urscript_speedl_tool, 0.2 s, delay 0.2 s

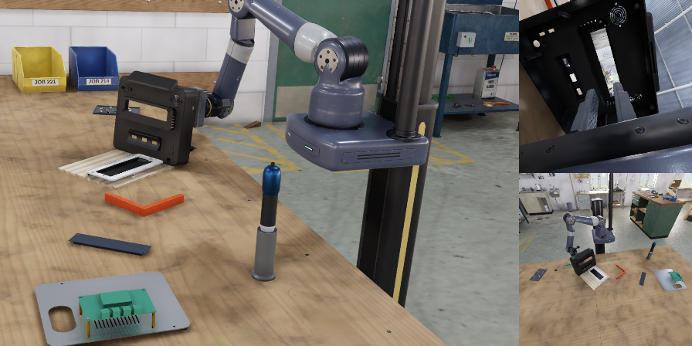R -202 543 2019, -55 -11 -83, 6 -99 9, 24. Base. Camera 664, 3 33 94, 100 -8 0

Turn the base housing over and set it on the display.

speedl(in_tool([-0.003, -0.010, 0.153, -0.04, 0.00, 0.00]), a=5)
rq_move(199)
set_base([0.000, 0.000, 0.00])
